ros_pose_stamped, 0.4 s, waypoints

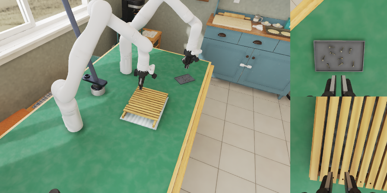R 304 92 105, -3 0 -100, 24 -97 0, 19. L 535 462 129, 0 0 -100, -63 -77 0, 8. Camera 678 -801 889, -26 69 -67, 91 40 5
right_pose: {position: {x: 0.3035, y: 0.0925, z: 0.1046}, orientation: {x: 0.993, y: 0.121, z: -0.017, w: 0.000}}
right_gripper: {position: 0.0194}
left_pose: {position: {x: 0.5347, y: 0.4622, z: 0.1287}, orientation: {x: 0.942, y: -0.335, z: 0.000, w: 0.001}}
left_gripper: {position: 0.0079}

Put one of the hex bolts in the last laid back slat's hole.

right_pose: {position: {x: 0.3310, y: 0.0713, z: 0.1288}, orientation: {x: 0.935, y: 0.353, z: -0.013, w: 0.000}}
right_gripper: {position: 0.0151}
left_pose: {position: {x: 0.5341, y: 0.4618, z: 0.1285}, orientation: {x: 0.942, y: -0.336, z: 0.001, w: 0.001}}
left_gripper: {position: 0.0089}
